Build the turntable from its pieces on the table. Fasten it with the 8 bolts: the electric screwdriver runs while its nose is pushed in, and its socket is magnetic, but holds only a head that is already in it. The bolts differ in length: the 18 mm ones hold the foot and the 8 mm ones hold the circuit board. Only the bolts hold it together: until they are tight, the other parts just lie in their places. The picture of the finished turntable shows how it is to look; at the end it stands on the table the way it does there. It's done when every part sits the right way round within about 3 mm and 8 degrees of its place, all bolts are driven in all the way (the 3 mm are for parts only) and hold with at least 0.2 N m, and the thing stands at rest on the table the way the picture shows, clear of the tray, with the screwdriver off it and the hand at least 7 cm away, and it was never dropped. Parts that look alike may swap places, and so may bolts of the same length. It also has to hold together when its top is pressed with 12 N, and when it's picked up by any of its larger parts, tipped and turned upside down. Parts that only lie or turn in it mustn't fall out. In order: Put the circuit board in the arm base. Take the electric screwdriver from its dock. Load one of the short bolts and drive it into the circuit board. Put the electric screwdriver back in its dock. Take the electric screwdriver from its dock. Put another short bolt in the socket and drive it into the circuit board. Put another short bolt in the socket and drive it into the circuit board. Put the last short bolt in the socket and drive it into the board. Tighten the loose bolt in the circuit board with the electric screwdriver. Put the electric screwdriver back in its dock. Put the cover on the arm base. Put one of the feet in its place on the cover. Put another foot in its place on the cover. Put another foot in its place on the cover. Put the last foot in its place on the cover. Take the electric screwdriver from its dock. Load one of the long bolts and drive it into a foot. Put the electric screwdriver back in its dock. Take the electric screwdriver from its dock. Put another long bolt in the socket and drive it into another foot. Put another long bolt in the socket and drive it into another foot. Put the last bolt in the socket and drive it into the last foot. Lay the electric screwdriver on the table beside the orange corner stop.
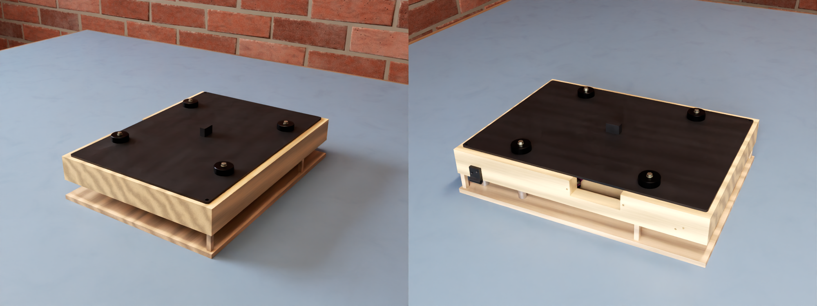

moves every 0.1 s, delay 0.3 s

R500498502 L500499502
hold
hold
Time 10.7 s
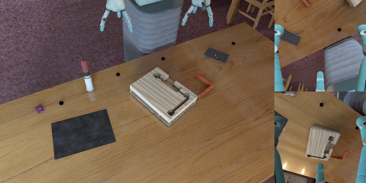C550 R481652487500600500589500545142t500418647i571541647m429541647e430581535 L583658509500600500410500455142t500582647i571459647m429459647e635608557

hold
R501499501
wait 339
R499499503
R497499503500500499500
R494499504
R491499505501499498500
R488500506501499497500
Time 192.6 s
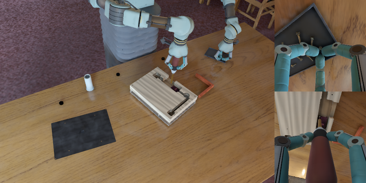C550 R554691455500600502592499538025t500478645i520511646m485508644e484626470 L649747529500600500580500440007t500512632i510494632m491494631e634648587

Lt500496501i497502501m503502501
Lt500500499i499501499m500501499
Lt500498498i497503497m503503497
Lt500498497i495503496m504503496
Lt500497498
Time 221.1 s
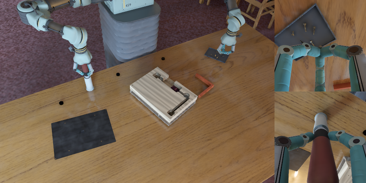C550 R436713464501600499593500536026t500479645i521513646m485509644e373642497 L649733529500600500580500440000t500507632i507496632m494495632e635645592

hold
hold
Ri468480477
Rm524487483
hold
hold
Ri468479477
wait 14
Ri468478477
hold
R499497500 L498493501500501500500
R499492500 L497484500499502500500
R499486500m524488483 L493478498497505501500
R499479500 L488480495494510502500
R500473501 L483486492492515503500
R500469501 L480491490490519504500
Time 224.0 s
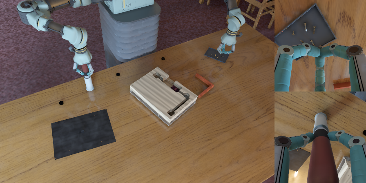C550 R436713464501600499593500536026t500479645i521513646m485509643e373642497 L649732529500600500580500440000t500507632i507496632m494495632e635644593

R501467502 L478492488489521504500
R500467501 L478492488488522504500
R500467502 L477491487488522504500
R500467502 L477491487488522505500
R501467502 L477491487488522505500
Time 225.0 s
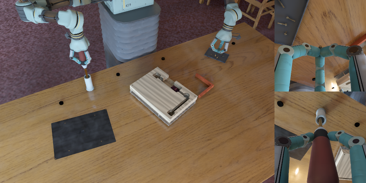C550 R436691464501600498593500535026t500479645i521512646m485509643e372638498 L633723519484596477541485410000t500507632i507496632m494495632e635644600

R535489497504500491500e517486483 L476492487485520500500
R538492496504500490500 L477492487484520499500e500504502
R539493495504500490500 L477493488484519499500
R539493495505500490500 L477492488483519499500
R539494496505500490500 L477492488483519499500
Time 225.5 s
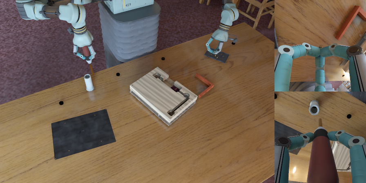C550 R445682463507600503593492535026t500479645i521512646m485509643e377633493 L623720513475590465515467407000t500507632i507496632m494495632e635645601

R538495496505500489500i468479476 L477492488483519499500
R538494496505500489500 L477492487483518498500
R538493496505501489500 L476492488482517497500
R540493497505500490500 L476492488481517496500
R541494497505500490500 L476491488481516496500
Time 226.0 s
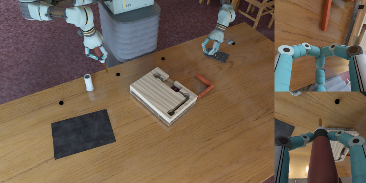C550 R461681461521597509591478535026t500479645i521512646m485509643e384629486 L613717507465581453489447416000t500507632i507496632m494495632e635647602

R541495497505500490500 L477491488481515495500
R540495496505500489500 L477491488480515495500
R539495496504500489500 L477492488480514494500
R539495496504500489500 L477492487480514494500
R539495497505501490500e524502485 L476492487480514494500
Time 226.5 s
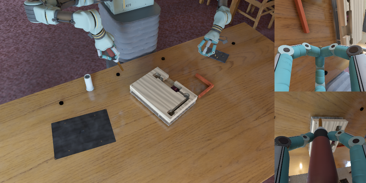C550 R478679460534593516587463532026t500479645i521512646m485509643e392628479 L604714501457570443469429436000t500507632i507496632m494495632e635651602

R539495497505501490500m523487484 L476492487479514494500
R539495496505501490500 L475492487479513494500
R539495496505500490500 L475492487479512494500
R539495495505500490500 L475492487479511493500
R538496495505500490500t501523487 L475492488478510492500
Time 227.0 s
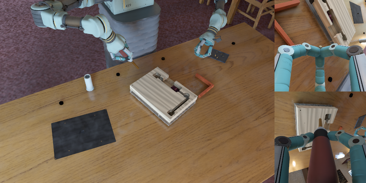C550 R495677458547586522581449529026t500479645i521512646m485509643e401629473 L594711496450557435452419466000t500507632i507496632m494495632e634656601

R538496495504500490500t501523487 L475492488478509492500
R538496495504500490500t501523487 L476492488478508492500
R536496496504500490500t501523487 L476492487478508491500
R533496496504500491500t501523487 L476492487477507491500
R529496497503500492500t501523487 L476492487477507491500
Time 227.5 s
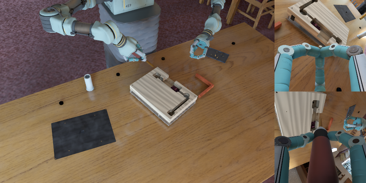C550 R511676456558577528573436525026t500479645i521512646m485509643e411633468 L584708490444542428441419498000t500507632i507496632m494495632e633664599

R526495498503500493500t501523487m523487485 L477493487478507492500
R522495499503501494500t501523487 L478493488479506492500
R520496499503501494500t501523487 L481493488481505493500
R517496499502500495500t501523487 L483494490483504493500
R514496499502500496500t501523487 L485494491486504494500
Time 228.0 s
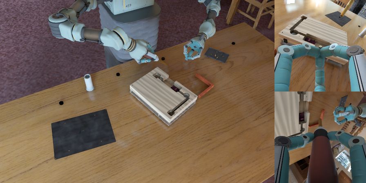C550 R525675454566568532565427521026t500479645i521512646m485509643e420637464 L575705484441526424433431529000t500507632i507496632m494495632e629676596

R511497499501500497500t501523487 L487495493488503495500e490518491
R510497500501500497500t501523487 L490496495491502497500
R507497501t501523487 L494497498494501498500
Rt501523487 L496497499497501499500
Rt501523487
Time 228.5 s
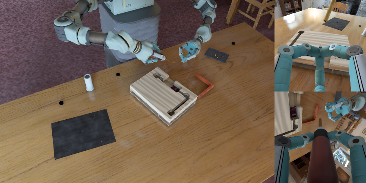C550 R532674453570562534560422519026t500479645i521512646m485509644e425640462 L568702480437514423430447547000t500507632i507496632m494495632e624687593

Rt501523487 L499498501
R499498501t501523487m522487485
Rt501523487
Rt501523487
Rt501523487
Rt501523487
Rt501523487
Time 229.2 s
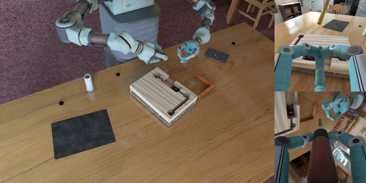C550 R534673453571561534559421518026t500479645i521512646m485508644e426640462 L567702479437511423430450551000t500507632i507496632m494495632e623689592

Rt501523487
Rt501523487
Rt501523487i468479475
Rt501523487
Rt501523487
Rt501523487
Rt501523487
Rt501523487
Rt501523487
Rt501523487
Rt501523487
Rt501523487
Rt501523487
Rt501523487
Rt501523487
Rt501523487
Rt501523487
Rt501523487i467479475
Rt501523487m522488486
Rt501523487
R501497502t501523487
R504493504498499503500t501523487
R509489507496497506500t501524487
R515483510493495509500t501524487
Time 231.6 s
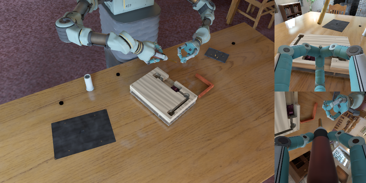C550 R534673453571561534559421518026t500478645i521512646m485508644e426640462 L567702479437511423430450551000t500507632i507496632m494495632e623689592

R521480514490494512500t501524487
R526477516489493515500t501523487m522488486
R529476518487492517500t501523487
R531477518487491517500t501524487
R531479519487491517500t501524487
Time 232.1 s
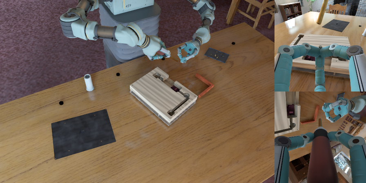C550 R539669456563570533565429527026t500479645i521512646m485508644e433634461 L567702479437511423430450551000t500507632i507496632m494495632e623689592

R531482520487492517500t501524487i468478475
R531484522487492517500t501523487
R531487523486492517500t501524487
R531490525487491517500t501524487
R530493525487491517500t501524487
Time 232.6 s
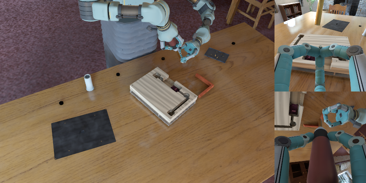C550 R551663463540588525575452546026t500479645i521512646m485508644e455616464 L567702479437511423430450551000t500507632i507496632m494495632e623689592

R528496523488492516500t501524487
R525498521489493514500t501524487
R521499519490494512500t501524487
R517499516492495510500t501524487
R514499514493496508500t501524487
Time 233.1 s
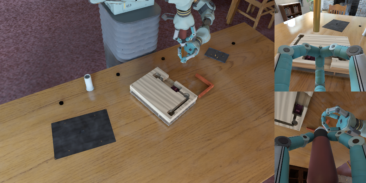C550 R563661472516598512577480561026t500479645i521512646m485508644e481604476 L567702479437511423430450551000t500507632i507496632m494495632e623689592

R510499511495497506500t501524487
R507499509496498505500t501524487
Rt501524487m521488486
R500498503499499501500t501524487
Rt501524487
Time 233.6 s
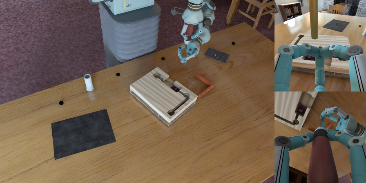C550 R570661477502600502574497567026t500479645i521512646m485508644e497602487 L567702479437511423430450551000t500507632i507496632m494495632e623689592

Rt501524487
Rt501524487
Rt501524487
Rt501524486
Rt501524486
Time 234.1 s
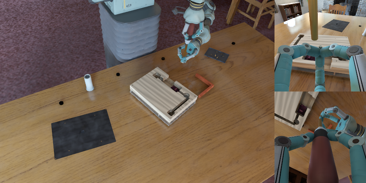C550 R571661478501600501573499568026t500479645i521512646m485508644e499601489 L567702479437511423430450551000t500507632i507496632m494495632e623689592

Rt501524486
Rt501524486
Rt501524486
Rt501524486
Rt501523486
Rt501523486i468477474
Rt501523486
Rt501524487
Rt501524487
Rt501524487
Rt501524487
Rt501524487
Rt501524487
Rt501524487
Rt501524487
Rt501524487
Rt501524487
Rt501524487
Rt501524487
Rt501524487
Rt501524487
Rt501524487
Rt501524487
Rt501524487
Rt501524487
Rt501524487
R497499503500501500500t501524487
R495502505500502500500t501524487
R494504506500502501500t501524487
R494505505500502501500t501524487
R495505504t501524487
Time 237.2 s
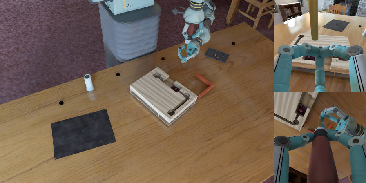C550 R571662478501600501574499568026t500478644i521512646m485508644e499602489 L567702479437511423430450551000t500507632i507496632m494495632e623689592

R497504502500501500500t501524487
R498503502t501524487
Rt501524487
Rt501524487
Rt501524487i468477474
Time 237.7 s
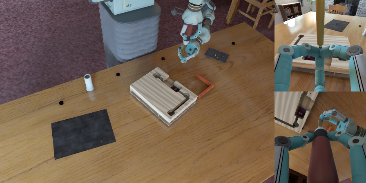C550 R570664480500600501575499566026t500478644i521512646m485508644e498602488 L567702479437511423430450551000t500507632i507496632m494495632e623689592

Rt501524487
Rt501524487
Rt501524487
Rt501524487
Rt501524487m521489487
Rt501524487
Rt501524487
Rt501524487
Rt501524487
Rt501524487
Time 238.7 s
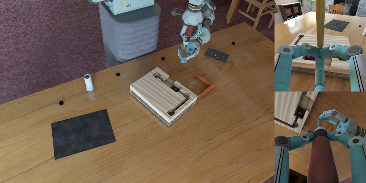C550 R570665480500600501575499566026t500478644i521512646m485508644e498602488 L567702479437511423430450551000t500507632i507496632m494495632e623689592

Rt501524487
Rt501524487
R497498500t501524487
Rt501524487
Rt501524487
Rt501524487
Rt501524487
Rt501524487m520488487
Rt501524487
Rt501524487
Rt501524487
Rt501524487
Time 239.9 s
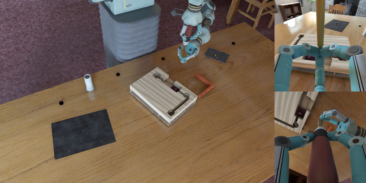C550 R569665479500600501575499566026t500478644i521512646m485508644e498602488 L567702479437511423430450551000t500507632i507496632m494495632e623689592

Rt501524487
Rt501524487
Rt501524487
Rt501524487
Rt501524487
Rt501524487
R498499501t501524487
R498501502t501524487
R498502502t501524487
Rt501524487
Rt501524487
Rt501524487
R498497501t501524487
R498494501t501524487
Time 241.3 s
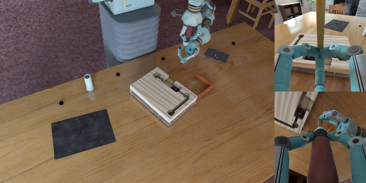C550 R569666480500600501575499566026t500478644i521512646m485508644e498603487 L567702479437511423430450551000t500507632i507496632m494495632e623689592

R498491501t501524487
R498488501t501524487 Li495502497
R498485502t501524487
R498483502t501524487 Lt500496497i494503496m505504496
R499482501t501524487
R499482501t501524487 Lt500495497i493504495m506504495
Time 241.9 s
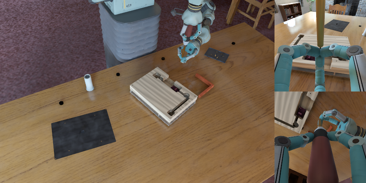C550 R569664480500600501575499566026t500478644i521512646m485508644e498602488 L567702479437511423430450551000t500507632i507496632m494495632e623689592

R498486500t501524487
R498491501t501524487i468476473
Rt501524487 Lm506504496
Rt501524487
Rt501524487 Li492504495
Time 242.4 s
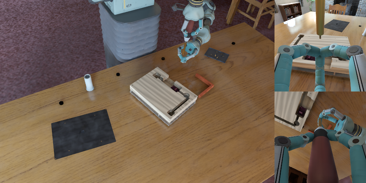C550 R570658480500600501575499566026t500478644i521512646m485508644e499599490 L567702479437511423430450551000t500507632i507496632m494496631e623689592

Rt501524487
Rt501524487
Rt501524487 Lt500494496m506504495
Rt501524487
Rt501524487 Lt500495497
Rt501524487
Rt501524487
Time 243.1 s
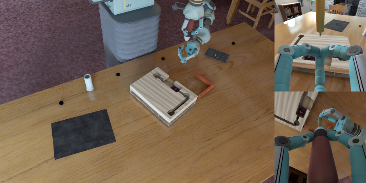C550 R570658480500600501575499566026t500478644i521512646m485508644e499599491 L567702479437511423430450551000t500507632i506497632m495496632e623689592

Rt501524487
Rt501524487
Rt501524487
Rt501524487i467477473
Rt501524487
Rt501524487
Rt501524487
Rt501524487 Lt500496498i495503496m505503497
R497496501t501524487 L500499502503499501500t500495497i494503495m506504496
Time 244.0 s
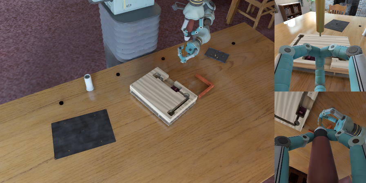C550 R570658480500600501575499566026t500478644i521512646m485508644e499599491 L567702479437511423430450551000t500506632i506497632m494496632e623689592

R497495501t501524487 L502500504506498504500i493503495
R497494500t501524487 L506501507510497507500t500497498i495502496m504503497
R498494500t501524487 L507502509514496509500t500501499i499500498m500501499
R498496499t501524487 L509503510517495511500t500506500i504497500m495498500
R498498499500501500500t501524487 L510503511519494512500m495498501
R497501497500502500500t501524487 L511504512520494513500
R497502497t501524487 L511503511520494513500t500502501i502499501
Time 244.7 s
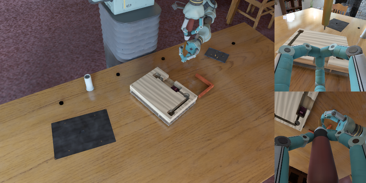C550 R570656479500600501575499566026t500478644i521512646m485508644e499599491 L569703481438515423432440542000t500507632i507497632m494496632e625686594

R497503496499502499500t501524487 L512503512521494512500
R497503496t501524487 L512503511521494512500
R497504496500502500500t501524487 L512503511521493512500
R497505496500502500500t501524487 L512504511520493513500
R497506496500502500500t501524487 L512504511520493513500
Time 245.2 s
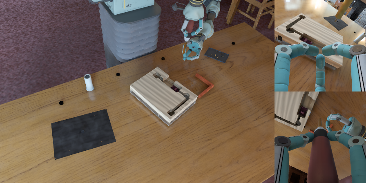C550 R569658478500600501576499564026t500478644i521512646m485508644e498599490 L574705485441526424442420517008t500512633i510494633m489494633e629675596

R498507495500502500500t501524487 L512504511520493513500
R498507495500502500500t501524487 L511503511520492512500
R498506494500502500500t501524487 L511503511520491512500
R498507494500503500500t501524487 L512503512519490512500e505477501
R498507493t501524487 L512503512519489512500
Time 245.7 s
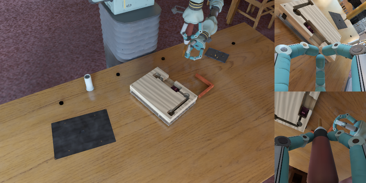C550 R569661476500600501578499562026t500478644i521512646m485508644e498601489 L580708490442537427458410488008t500513633i510494633m489494633e632666597

R498508493500503500500t501524487 L512503512519488511500
R498508493500503499500t501524487 L512503511519488510500
R497508493500503499500t501524487 L511504511519488510500
R497508493500503499500t501524487 L511504511519487510500
R497509493500503500500t501524487 L510504512519487511500
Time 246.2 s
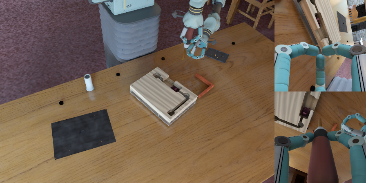C550 R569664473500600501580499560026t500478644i521512646m485508644e499604488 L585710494446547430477412459008t500513633i510494633m489494633e634657599

R497509493500503500500t501524487 L511503512519487511500
R497509492500503500500t501524487 L511503512519487511500
R498508492499503500500t501524487 L512503512519487510500
R497508492499503500500t501524487 L511503512518486510500
R497509492500503500500t501524487 L511503512518486510500
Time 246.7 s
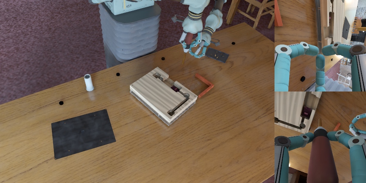C550 R569669469500600501583499556026t500478644i521512646m485508644e499607486 L591713498450557434500424435008t500513633i510494633m489494633e635649599

R497510493500503500500t501524487 L511503511517485509500
R498510492500503500500t501524487 L511502511517484509500e500494501
R498510493500503500500t501524487 L511503511517483508500e500498504
R498509493500503500500t501524487e506509499 L512503511516483508500
R498509493500503499500t501524487 L512503511516483507500e500501504
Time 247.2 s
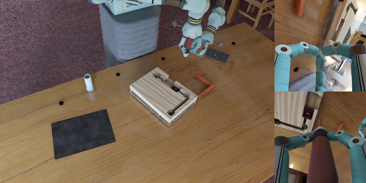C550 R569673466500600501585499553026t500478644i521512646m485508644e499610484 L596715503454565440524444420008t500513633i510494633m489494633e635643600

R497508493t501524487 L511503511516482507500
R497509492500503499500t501524487 L511504511516482507500e500505504
R496508493t501524487e505509499 L511503511516482507500
R497506493500503500500t501524487 L511503511516482507500e500502501
R497506494t501524487 L511503511516482507500
